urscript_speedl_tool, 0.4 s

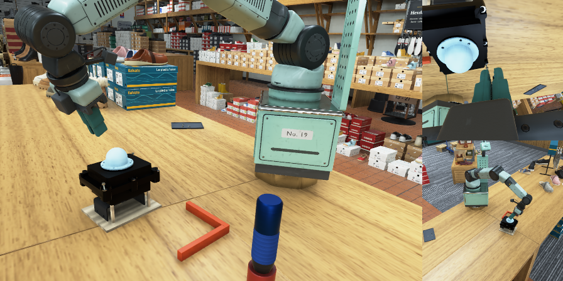R -243 190 622, 14 88 46, -84 -14 52, 6. Camera 389, 1 32 95, 100 -4 0

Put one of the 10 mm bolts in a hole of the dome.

speedl(in_tool([0.073, -0.125, -0.009, -0.05, 0.04, -0.64]), a=5)
rq_move(239)
